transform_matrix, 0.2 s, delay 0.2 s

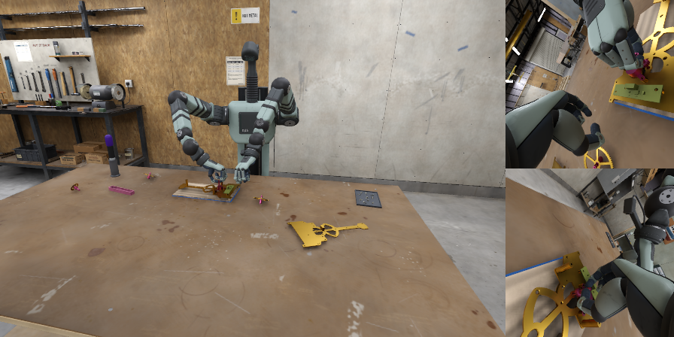R 528 -132 49, 12 12 -99, -7 99 11, 0, tips 15 30 91, 16 45 92, 5 37 56, -8 35 50. L 585 -23 72, 21 6 -98, -80 59 -13, 8, tips 15 -25 91, 15 -54 92, 5 -36 62, -8 -34 55. Base. Camera 1648 56 526, -94 -3 -34, -3 100 0
right matrix: -0.991 -0.067 0.120 0.528 -0.053 0.992 0.117 -0.132 -0.127 0.110 -0.986 0.049; gripper: 0.000; thumb: 0.015 0.030 0.091; index: 0.016 0.045 0.092; middle: 0.005 0.037 0.056; ring: -0.008 0.035 0.050
left matrix: -0.567 -0.796 0.211 0.585 -0.805 0.590 0.063 -0.023 -0.175 -0.134 -0.975 0.072; gripper: 0.008; thumb: 0.015 -0.025 0.091; index: 0.015 -0.054 0.092; middle: 0.005 -0.036 0.062; ring: -0.008 -0.034 0.055
base: 0.000 0.000 0.000

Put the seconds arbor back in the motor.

right matrix: -0.939 -0.332 0.093 0.529 -0.319 0.939 0.128 -0.131 -0.130 0.090 -0.987 0.047; thumb: 0.015 0.034 0.089; index: 0.017 0.041 0.090; ring: -0.008 0.034 0.050
left thumb: 0.014 -0.024 0.091; ring: -0.008 -0.034 0.056
